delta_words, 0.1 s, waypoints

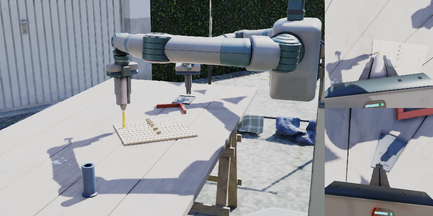R 135 575 2191, 5 96 29, -99 1 13, 2. L -178 490 1715, -1 100 -1, 85 2 52, 35. Base. Camera 618, 0 29 96, 100 2 0

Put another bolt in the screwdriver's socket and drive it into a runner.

R right 9 up 15 near 77 tipnear 31 ccw 8 tipright 9 close 2 L right 33 down 5 away 19 tipnear 10 tipleft 18 close 35 B500500500
